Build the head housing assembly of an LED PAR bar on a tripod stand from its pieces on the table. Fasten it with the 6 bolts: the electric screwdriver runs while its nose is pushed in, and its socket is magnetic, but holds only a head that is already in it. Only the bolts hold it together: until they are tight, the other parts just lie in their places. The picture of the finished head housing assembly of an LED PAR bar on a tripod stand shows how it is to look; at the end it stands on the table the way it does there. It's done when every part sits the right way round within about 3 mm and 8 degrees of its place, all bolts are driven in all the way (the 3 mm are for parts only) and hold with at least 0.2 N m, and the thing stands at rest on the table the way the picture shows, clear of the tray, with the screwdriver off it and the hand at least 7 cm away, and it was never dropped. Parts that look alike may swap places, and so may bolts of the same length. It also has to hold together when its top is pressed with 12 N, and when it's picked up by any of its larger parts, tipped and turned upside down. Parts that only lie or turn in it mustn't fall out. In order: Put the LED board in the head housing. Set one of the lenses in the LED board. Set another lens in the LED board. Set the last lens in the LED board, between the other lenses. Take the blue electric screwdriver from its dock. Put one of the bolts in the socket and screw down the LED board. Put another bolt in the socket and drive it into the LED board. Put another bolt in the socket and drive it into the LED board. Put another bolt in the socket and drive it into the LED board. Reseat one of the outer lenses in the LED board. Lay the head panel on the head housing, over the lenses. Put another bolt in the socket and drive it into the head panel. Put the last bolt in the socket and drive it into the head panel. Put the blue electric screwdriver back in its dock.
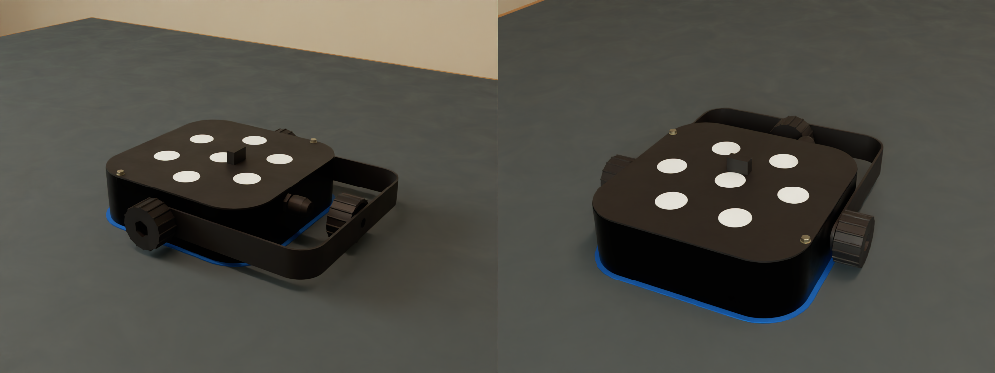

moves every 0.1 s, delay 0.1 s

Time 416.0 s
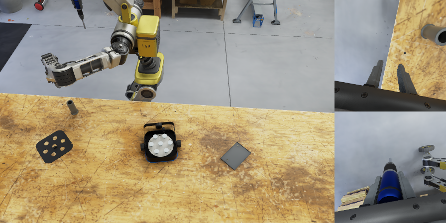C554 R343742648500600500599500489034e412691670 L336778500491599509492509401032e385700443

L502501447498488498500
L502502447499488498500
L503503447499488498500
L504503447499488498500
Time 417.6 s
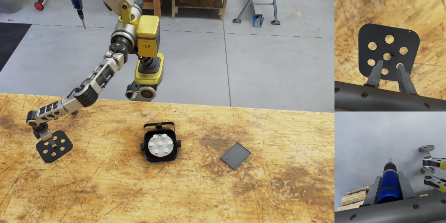C554 R343742648500600500599500489034e412691670 L341798415500600501563501422032e405714429

L499517499
L499509500500499500500
hold
hold
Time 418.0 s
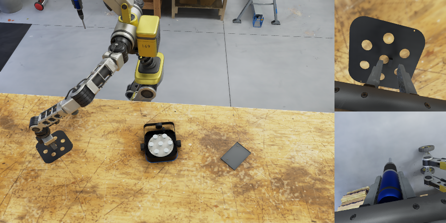C554 R343742648500600500599500489034e412691670 L341805414500600500566500425032e402715430

hold
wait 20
L501504500
L501512500
L501516500
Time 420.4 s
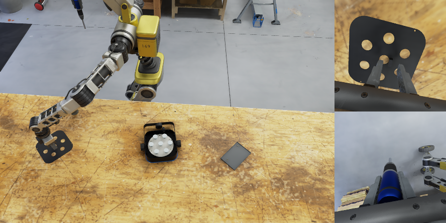C554 R343742648500600500599500489034e412691670 L341806414500600500566500425032e402716430

L501512500
L500506500
hold
hold
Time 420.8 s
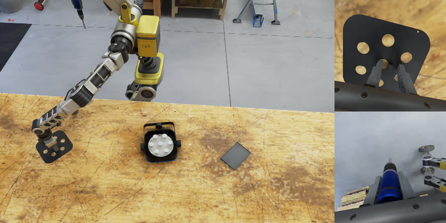C554 R343742648500600500599500489034e412691670 L341810414500600500566500425032e400718431

L500500500500500500468
hold
hold
hold
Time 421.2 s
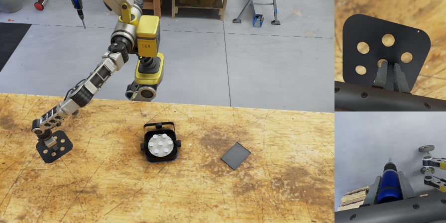C554 R343742648500600500599500489034e412691670 L341810414500600501566500425007e400718431

L501499499
L501494499
L500486500
L500477501
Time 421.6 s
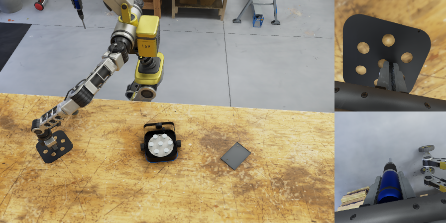C554 R343742648500600500599500489034e412691670 L341809414500600500566500425008e401717431

L500470501
L501466503
L500464506500500500500
L500472509
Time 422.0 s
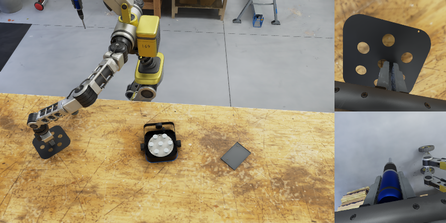C554 R343742648500600500599500489034e412691670 L341794415500600500566500425008e408713427

L501483511
L501493507500500500500
L500497503
hold
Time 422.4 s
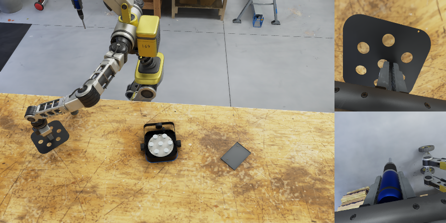C554 R343742648500600500599500489034e412691670 L342790418500600500566500425008e410712427

hold
hold
hold
hold
L500499500
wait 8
L501499499 B497500504
R497498496500499500500 L505499495500499500500 B489500513
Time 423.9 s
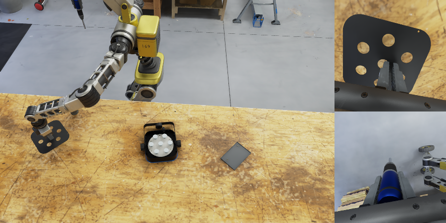C554 R343742647500600500599500489034e412691669 L342790418500600500566500425008e410712426

R492498489500497500500 L514499488500497500500 B479500526
R488497481500495500500 L523498483501495501500 B470499539
R486497477500495501500 L527499481501495501500 B461498549
R487498477500495501500 L526499482500495500500 B454497558
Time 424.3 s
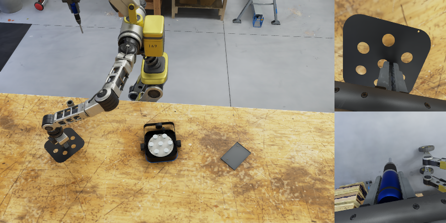C554 R340742627500600500600500506034e405690659 L378790400500600500578500437008e444713421

R490498479500496500500 L524498486500496500500 B448497565
R492498481500496500500 L522498489500496500500 B444497571
R494499484500497501500 L519499491500497500500 B441496575
R497498488500497501500 L515499495500497500500 B440495577
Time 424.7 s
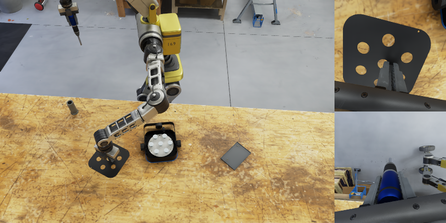C554 R348742592500600500595500532034e404689639 L445790384500600500592500460008e503714422

R499499494 L510498498 B440495576
L503498500 B442496574
R500499503 L497499501 B446497569
R500499507500502500500 L491499502500501500500 B451497563
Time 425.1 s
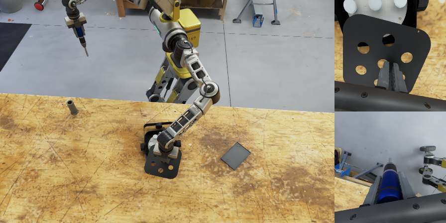C554 R367742567500600500584500554034e410689625 L510790387500600500599500483008e557715438

R499499513500503500500 L484499502500503500500 B457498554
R499500519500503500500 L479498502500504500500 B465498544
R499499522499504500500 L474498500500504500500 B474499533
R498499525500505499500 L471499499499504500500 B484500522
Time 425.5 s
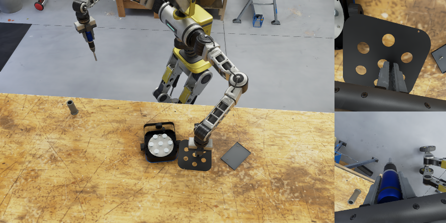C554 R380742561500600500579500561034e416689623 L539790395500600501600500491008e579714448

R498499526500505499500 L468499499499505500500 B493500510
R498500524500504500500 L470499499500505500500 B500500506
R498500516500503500500 L480499500 B504500512
R500499500500500500500 L500499500500500500500 B507500524
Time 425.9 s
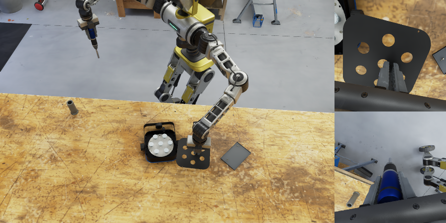C554 R381742567500600500581500559034e418691629 L534789396500600500599500489008e580713448

R502498485500497500500e498494487 L518500500500497500500 B509501535
R502498478500496500500 L526500502500496501500 B511501545
R502498478500496501500 L526500503500496501500 B513501553
R503499480500496501500 L524499505500496500500 B516501560
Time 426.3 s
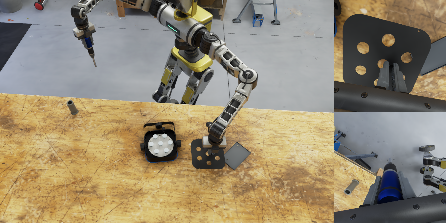C554 R380742538500600500569500572034e407689605 L562790397500600500600500507008e597714457

R503499483500496500500 L521499506501496500500 B518501566
R504499484500497500500 L518499506501497500500 B519501572
R505498487500497500500 L515499506500497500500 B520501576
R505498489 L513499506 B521501579
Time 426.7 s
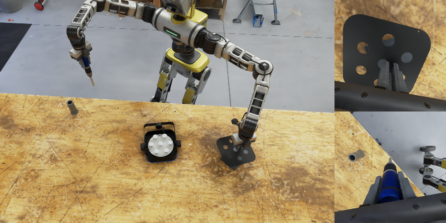C554 R386742501500600500551500586034e399689577 L594790405500600500596500529008e612714469

R504499492500498500500 L510499505500498500500 B521502580
R503499496 L506499504 B521502580
B521502578
R499498502 L499499499 B520501575
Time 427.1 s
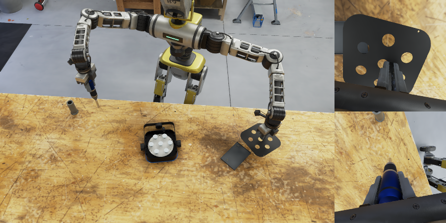C554 R404742455500600500524500597034e396689527 L632790424500600500583500556008e632715494

R497499504500501500500 L496499496500501500500 B519501571
R495499506 L493499494500502500500 B517501565
R492498508499502500500 L492499491500502500500 B515501559
R490498510499503500500 L490499488500503500500 B513501551
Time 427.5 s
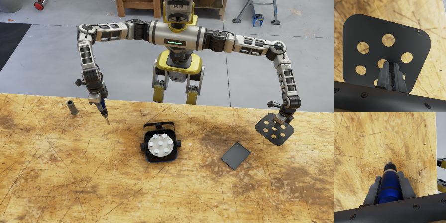C554 R421742430500600500505500600034e400689499 L651790440500600501572499570008e638714508

R488499511500504500500 L488499486499503500500 B511500542
R485499512500504500500 L486499482499504500500 B509500532
R483498513500504500500 L485498480500504500500 B506500522
R482498514500504500500 L485498478500504500500 B503500512
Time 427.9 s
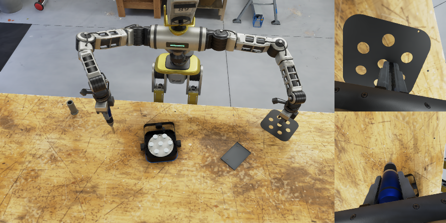C554 R427742421500600500501500600034e400690489 L655790444500600500568500573008e640714512

R482499515500504500500 L485498478500504500500e495495479
R483499513500504500500 L486498481499504500500
R488498509500503500500 L489499487499503500500
R495499506 L495500494
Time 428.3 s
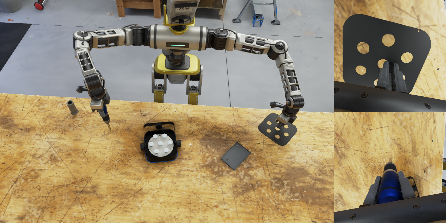C554 R420742426500600500506500600034e395691493 L650790436500600500572500570008e638713504

R499498503500501500500 L498499497
R499499501
hold
hold
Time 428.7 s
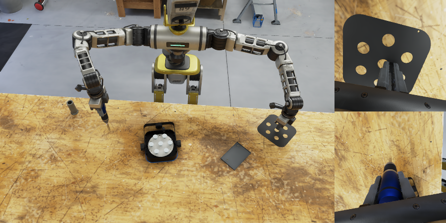C554 R420742426500600500507500600034e395691494 L649790435500600500572500570008e638713503

hold
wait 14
L493498500500499500500
L483497499500497500500
L470496498500495500500
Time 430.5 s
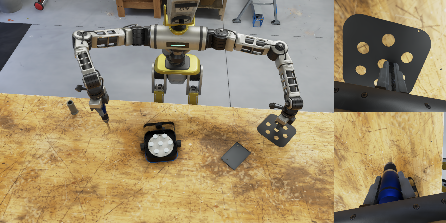C554 R420742426500600500507500600034e395691494 L648790435500600500571500570008e638713503

L458495497500493501500
L451494496500492501500
L449493495500493500500
L449493495500493500500
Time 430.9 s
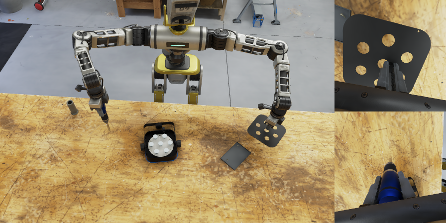C554 R420742426500600500507500600034e395691494 L629788433500600500563499578008e638712501

L449493496500492501500
L449494497500492501500e493495482
L449495496499493501500
L449495495499493501500
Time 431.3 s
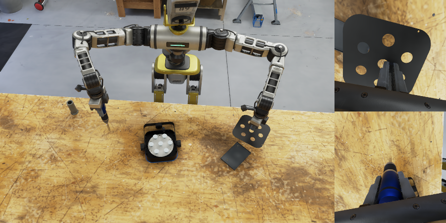C554 R420742426500600500507500600034e395690494 L607785431500600500554499584008e635710494

L450495495500492501500
L450494495500492500500e483495472
Re500503500 L449494496500492500500
L449495496499493501500e478495471
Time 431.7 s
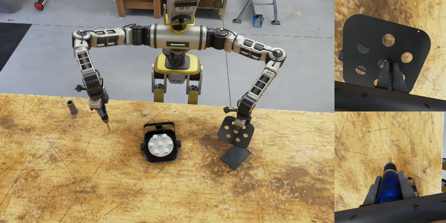C554 R420742426500600500507500600034e395691494 L585783429500600500544500590008e628710482

L449496496500493501500
L449495495500492500500
L449496496500492500500
L449496496499493501500
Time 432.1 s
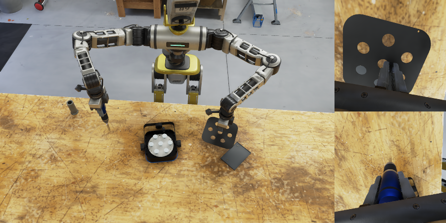C554 R420742426500600500507500600034e395691494 L566782427500600500534499594008e619708472

L450497496499493501500
L450498496500492500500
L449498496500492500500e459498477
L449499495499493501500
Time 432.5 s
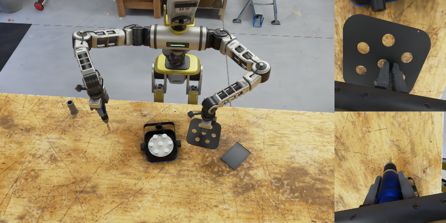C554 R420742426500600500507500600034e395691494 L544781425500600500523499597008e604709460

L449499495499493501500
L449501496499493500500
L449501496499492500500
L450504496499492501500
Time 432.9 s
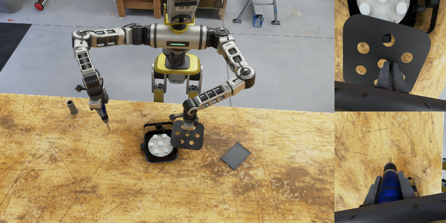C554 R420742426500600500507500600034e395690494 L521782423500600500512500599008e585710452

L451506495500493501500
L452510495500493501500
L455514496499492500500
L465518497499493500500
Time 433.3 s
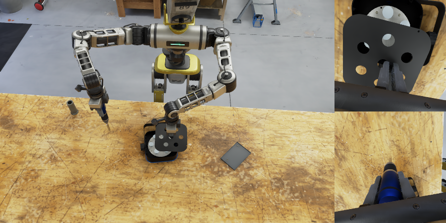C554 R420742426500600500507500600034e395690494 L497786421500600501499499600008e558715451

L476520498499493500500
L488519498499494501500
L495515499
L500509499499499500500
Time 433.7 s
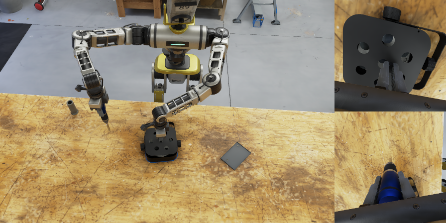C554 R420742426500600500507500600034e395690494 L488794420500600500489500599008e550721453

hold
hold
hold
hold
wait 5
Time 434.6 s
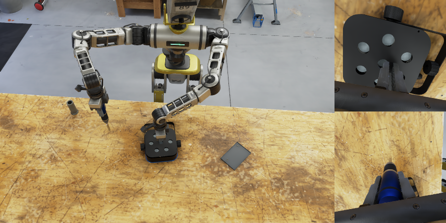C554 R420742426500600500507500600034e395690494 L488796420500600500489500599008e549722453

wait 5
L499499500
L499501500
L499503500
L500503499
L500502499
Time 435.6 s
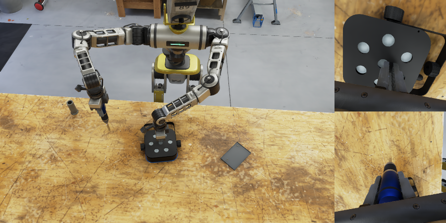C554 R420742426500600500507500600034e395690494 L488797419500600500489500599008e549722453

L500501499
hold
L500500502
hold
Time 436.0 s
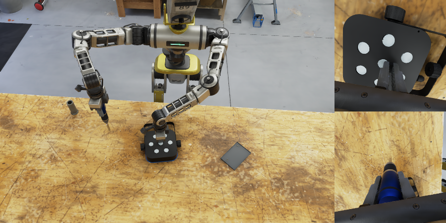C554 R420742426500600500507500600034e395690494 L488798419500600499489501599008e548723454

L499499501
L499499499
L500499500
L501500501
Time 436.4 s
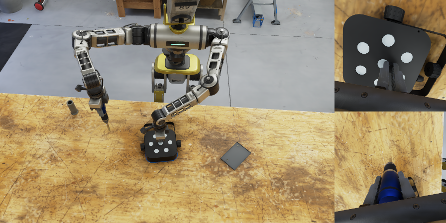C554 R420742426500600500507500600034e395690494 L487798419500600500489500599008e548723454

L500500501
L499499500
L500499499
hold
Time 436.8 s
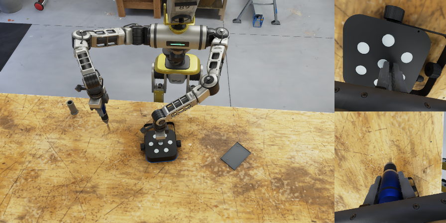C554 R420742426500600500507500600034e395690494 L488798419500600500489500599008e548723454

L500500501
hold
L499500500
L500499499
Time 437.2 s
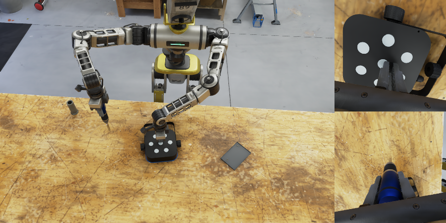C554 R420742426500600500507500600034e395690494 L488798419500600499489501599008e548723454

L500500500
L500500501
L499500500
L498500499
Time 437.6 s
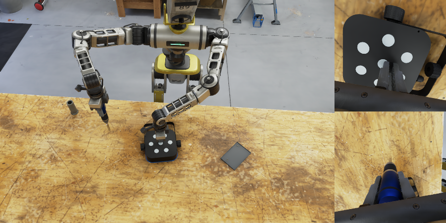C554 R420742426500600500507500600034e395690494 L488798419500600499489501599008e549723454

L499500500
hold
hold
L500501500
hold
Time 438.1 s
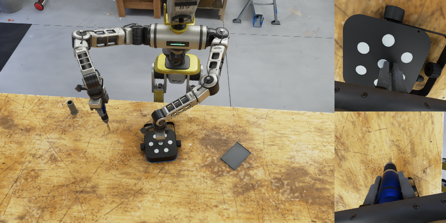C554 R420742426500600500507500600034e395690494 L488798419500600500489500599008e548723454

hold
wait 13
L500500500
L501499500
L500499501
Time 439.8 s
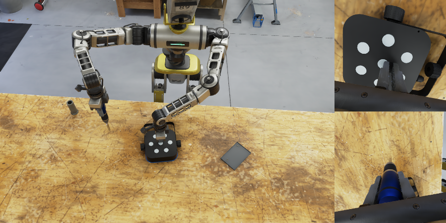C554 R420742426500600500507500600034e395690494 L488798419499600499489501599008e549723454

L498499501
hold
L500499499
L500500500
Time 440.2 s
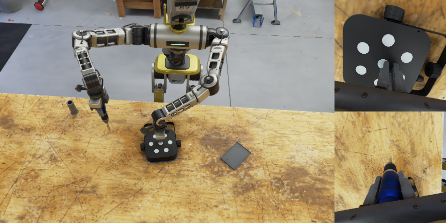C554 R420742426500600500507500600034e395690494 L488798419500600499489501599008e548723454

L500500502
L499500501
L499499499
hold
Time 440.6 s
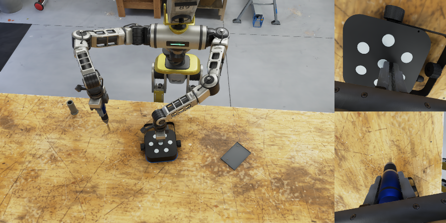C554 R420742426500600500507500600034e395690494 L488798419500600499489501599008e548723454

L501500501
L500500501
L498500500
L499500500
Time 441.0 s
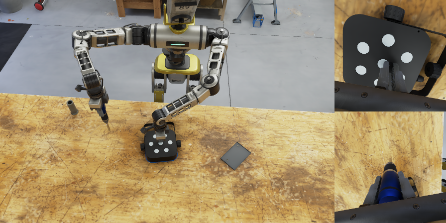C554 R420742426500600500507500600034e395690494 L488798419500600499489501599008e549723453

L501500500
hold
L499500501
hold
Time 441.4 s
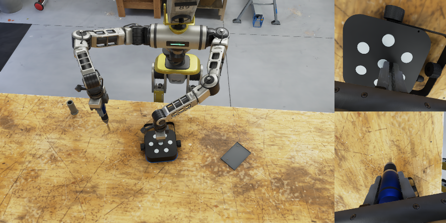C554 R420742426500600500507500600034e395690494 L488798419499600499489501599008e549723454

L500500499
L500500500
L500500502
L500500501
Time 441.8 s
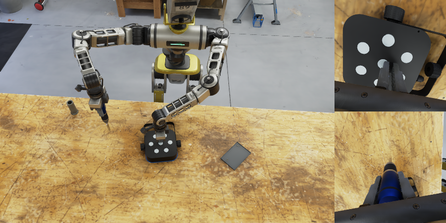C554 R420742426500600500507500600034e395690494 L488798419500600499489501599008e549723453

L499500499
hold
L500500500
hold
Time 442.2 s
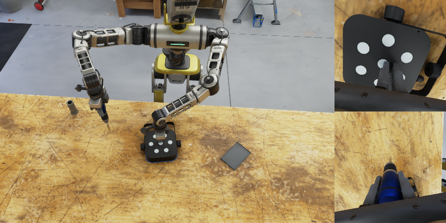C554 R420742426500600500507500600034e395690494 L488798419500600500489500599008e548723454

L500501500
hold
hold
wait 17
L501499501
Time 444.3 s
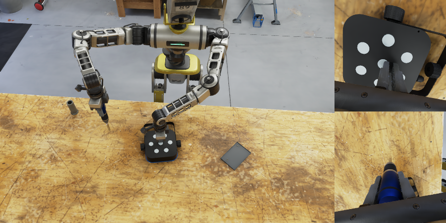C554 R420742426500600500507500600034e395690494 L488798419499600499489501599008e549723454

hold
L499499500
L498498500
L500498500
